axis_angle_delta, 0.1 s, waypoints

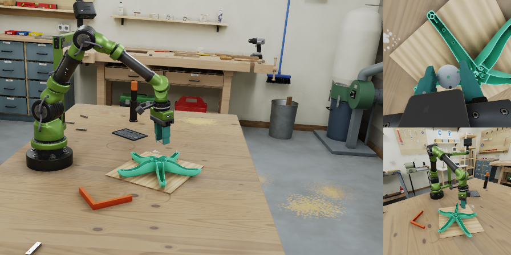R 426 46 115, 7 6 -100, 62 -79 0, 39. Camera 527 -1404 626, 1 95 -30, 100 2 7

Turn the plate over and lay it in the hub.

position: 0.1 -4.0 0.2; rotation: -0.14 0.13 0.98 17.9; gripper: 2.9
